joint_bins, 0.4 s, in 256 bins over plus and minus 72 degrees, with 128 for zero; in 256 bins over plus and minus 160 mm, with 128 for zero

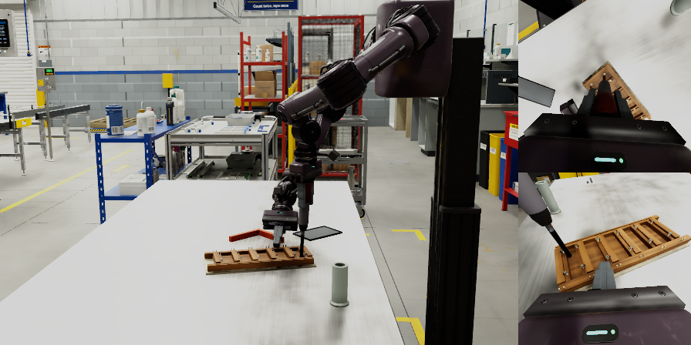R joints 42 9 -114 39 8 33 -130, 437 74 801, 8 85 -51, 100 -9 1, 0. L joints 56 43 -89 108 -75 -31 -59, 348 143 949, 0 0 -100, 50 87 0, 34. Torso joints 927. Base. Camera 343 1708 1336, 9 -98 -19, -100 -9 -1

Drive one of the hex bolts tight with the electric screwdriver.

129 129 128 131 128 127 128 0 143 129 118 136 127 136 138 0 126 128 128 128
